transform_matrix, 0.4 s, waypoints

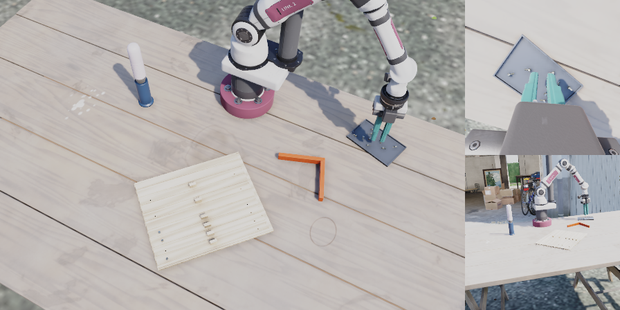R 1 416 55, 9 5 -100, 27 -96 -2, 13. Camera 862 392 1091, -49 -25 -83, -46 89 0
matrix: 0.960 0.267 0.087 0.001 0.264 -0.963 0.048 0.416 0.097 -0.023 -0.995 0.055; gripper: 0.013

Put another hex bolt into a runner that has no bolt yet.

matrix: 0.907 0.396 0.141 -0.031 0.391 -0.918 0.061 0.422 0.154 0.000 -0.988 0.029
